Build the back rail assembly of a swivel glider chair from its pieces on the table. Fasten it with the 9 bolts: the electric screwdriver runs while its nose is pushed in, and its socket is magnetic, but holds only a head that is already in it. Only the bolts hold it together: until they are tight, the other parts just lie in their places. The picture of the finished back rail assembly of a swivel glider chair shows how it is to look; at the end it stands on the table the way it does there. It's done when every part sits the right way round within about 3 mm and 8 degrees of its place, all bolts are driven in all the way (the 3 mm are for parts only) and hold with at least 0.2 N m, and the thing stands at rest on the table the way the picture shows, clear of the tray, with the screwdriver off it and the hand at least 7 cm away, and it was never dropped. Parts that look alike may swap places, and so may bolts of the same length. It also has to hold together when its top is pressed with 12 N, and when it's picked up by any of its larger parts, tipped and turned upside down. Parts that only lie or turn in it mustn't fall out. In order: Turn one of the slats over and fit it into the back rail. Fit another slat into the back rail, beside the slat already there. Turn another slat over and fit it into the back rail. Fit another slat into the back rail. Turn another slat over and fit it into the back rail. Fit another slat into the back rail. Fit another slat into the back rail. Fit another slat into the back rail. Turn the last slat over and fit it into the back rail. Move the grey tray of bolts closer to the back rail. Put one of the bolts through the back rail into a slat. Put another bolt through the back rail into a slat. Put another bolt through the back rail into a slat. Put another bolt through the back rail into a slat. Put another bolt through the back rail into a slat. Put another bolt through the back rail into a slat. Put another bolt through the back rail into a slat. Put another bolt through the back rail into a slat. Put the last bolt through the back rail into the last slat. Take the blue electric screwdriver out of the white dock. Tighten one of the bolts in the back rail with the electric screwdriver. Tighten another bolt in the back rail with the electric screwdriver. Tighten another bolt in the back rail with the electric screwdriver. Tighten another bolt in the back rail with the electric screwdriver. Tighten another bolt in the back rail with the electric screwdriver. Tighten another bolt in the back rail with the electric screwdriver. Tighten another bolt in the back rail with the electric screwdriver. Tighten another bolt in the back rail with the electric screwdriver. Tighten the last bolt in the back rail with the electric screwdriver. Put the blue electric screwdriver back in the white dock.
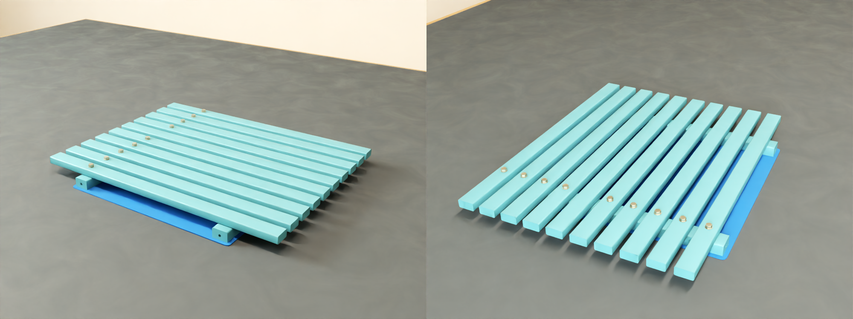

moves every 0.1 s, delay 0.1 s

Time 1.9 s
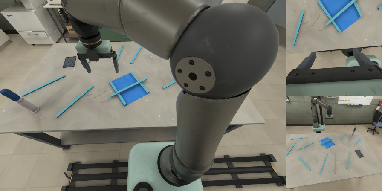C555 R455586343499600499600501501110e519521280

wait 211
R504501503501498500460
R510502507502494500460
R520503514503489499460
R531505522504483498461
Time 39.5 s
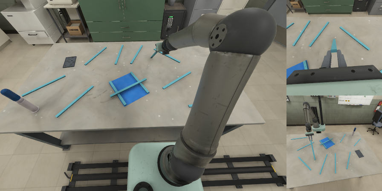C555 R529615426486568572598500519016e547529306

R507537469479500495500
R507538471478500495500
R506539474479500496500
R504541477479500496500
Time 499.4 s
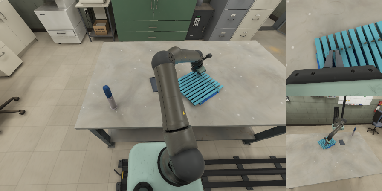C555 R613660417549585521538501407006e521578348

R501501498
R501501499
R500501501
R500501501
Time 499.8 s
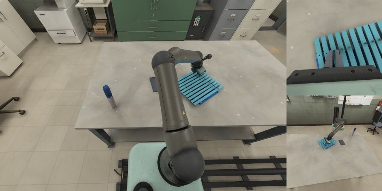C555 R614661417549585521538501407006e521578348

R501500499
hold
R500501500
R499502500
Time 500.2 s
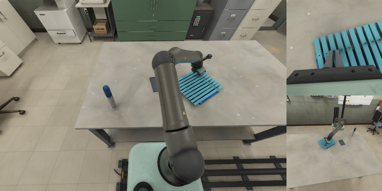C555 R614661416549585521538501407006e521578348

R500502500
R500501501
hold
hold
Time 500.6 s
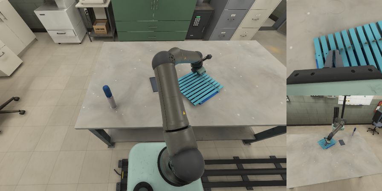C555 R614662417549585521538501407006e521578348

hold
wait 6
R500500499500500499500
hold
hold
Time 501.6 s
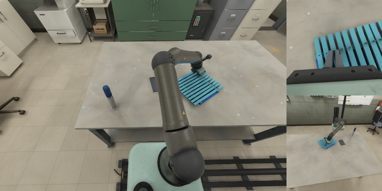C555 R614662416550584521538501407006e521578348

hold
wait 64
R500500500500500500516
hold
hold
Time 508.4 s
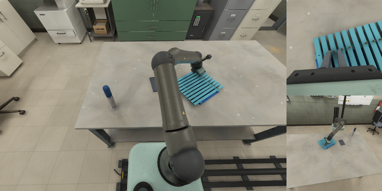C555 R614662416550584521538501407022e521578348

hold
R499498500
R498494500
R494489498499499501496e493495497
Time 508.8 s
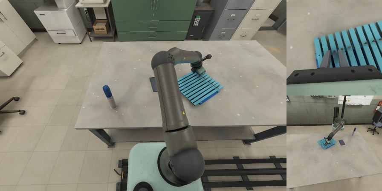C555 R613661416550584521538501407022e520578348

R486484493497497501500
R475481489494493502500
R463482486491488505500
R454486483489485506500
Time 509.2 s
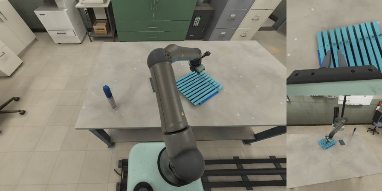C555 R605654413546587519545496411018e516573345

R449491482488483506500
R448495482488482507500
R449498481488482508500
R448500480489481508500e490481480
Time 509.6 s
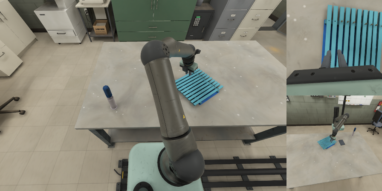C555 R583651405532594514567488427018e509560335

R447503481490481508500
R447505481490481508500
R446507481491481509500
R445510481492481509500
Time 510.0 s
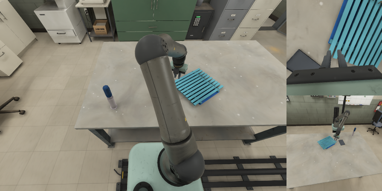C555 R560651396518598507587488451018e505551327

R446512482493481509500
R451515484494481509500e499494493
R462518486496485508500
R474518490497490506500
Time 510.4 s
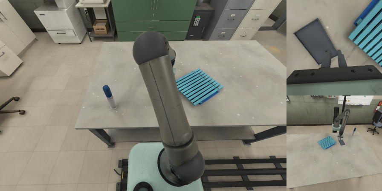C555 R537657389504600501598497479018e504546321

R488514494498494503500
R496508498
R499503500500500501500
hold
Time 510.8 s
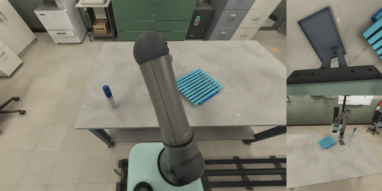C555 R532662386500600499599500486018e505546322

hold
hold
hold
hold
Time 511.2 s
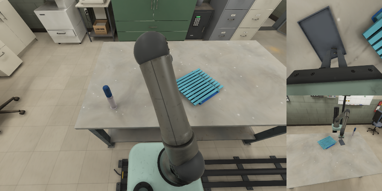C555 R532662386499600499599501486018e505546322

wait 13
R501502500500500500482
R501504500
R501505500
R501505500
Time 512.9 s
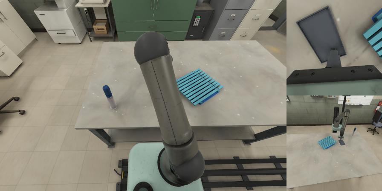C555 R532663386499600499599501486000e505547323

R501505500
R501504499
R500503499
R500502500
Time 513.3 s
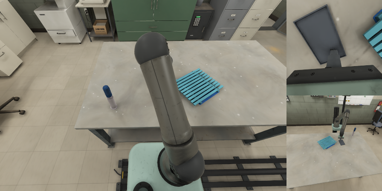C555 R533665386499600499599501486000e505548324

R500502500
R500502500
R500502500
R500502500
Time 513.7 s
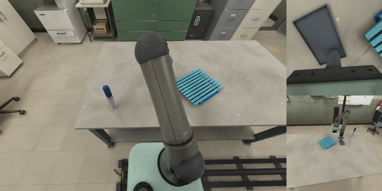C555 R533666386499600499599501486000e505548324

R499503500
hold
R500500500
hold
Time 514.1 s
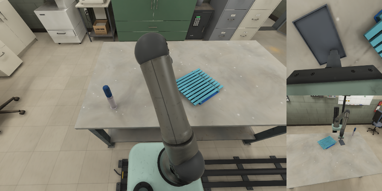C555 R533666386499600499599501486000e505548324

hold
hold
hold
hold
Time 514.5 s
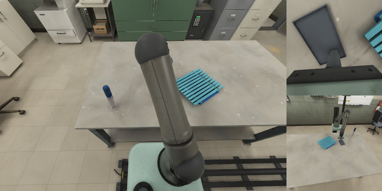C555 R533666386499600499599501486000e505548324

hold
hold
R500501501
R500501503
R500501505
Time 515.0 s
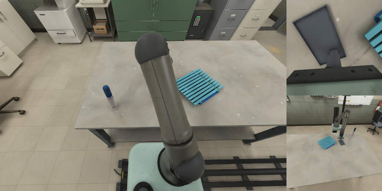C555 R533666387499600499599501486000e505548324

R501501506
R501501507
R501501507
R501502507
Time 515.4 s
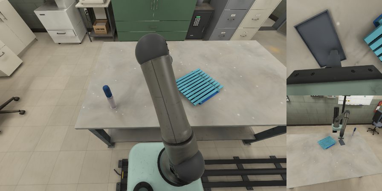C555 R533666389499600499599501486000e506549326

R501501506
R501501504
R501498503
R500493501
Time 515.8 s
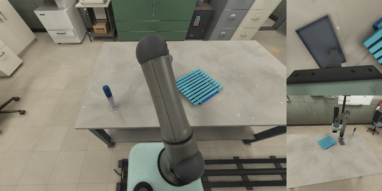C555 R534666392499600499599501486000e506551327

R500490500500500500518
R500492500
R500495500
hold
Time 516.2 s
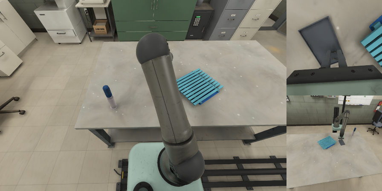C555 R534663392499600499599501486018e506549326

hold
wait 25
R500496500
R500490500
R500485499499496497500
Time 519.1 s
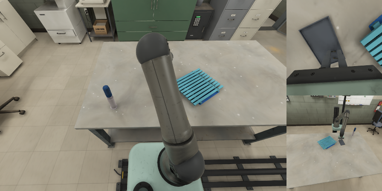C555 R534662391499600499599501486018e506549325

R500484498497490494500
R498489496494483491500
R499496494490478487500
R499500493487475485500e477515502
